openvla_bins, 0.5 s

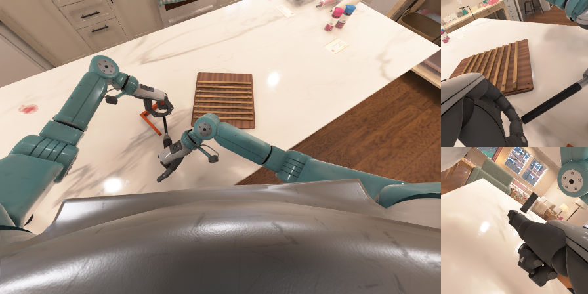R -175 77 534, -25 57 78, -91 14 -39, 0, tips 65 95 79, 22 38 60, 5 36 57. L -224 -124 591, 11 65 76, -94 32 -14, 0, tips 18 -39 106, 19 -51 108, 7 -45 63. Base. Head -4 68. Camera 549, 0 -38 -93

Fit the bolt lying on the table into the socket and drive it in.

128 128 128 128 128 128 0 128 128 128 128 128 128 128 128 128 127 128 126 135 142 118 0 128 128 128 128 128 128 128 128 128 128 128 128 128 128
